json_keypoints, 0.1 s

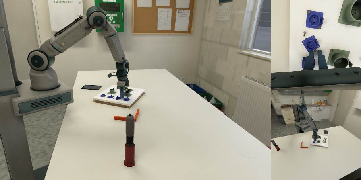R 511 -133 47, 0 1 -100, 73 69 0, 10. Base. Camera -253 -1186 569, 60 72 -34, 77 -64 2
{"arm": {"points": [511.3, -134.0, 167.2, 500.5, -143.8, 47.1, 522.5, -123.0, 47.3]}, "base": [0.0, 0.0, 0.000]}

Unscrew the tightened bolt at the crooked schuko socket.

{"arm": {"points": [511.8, -133.5, 167.0, 503.1, -142.8, 47.0, 520.6, -123.3, 47.1]}}
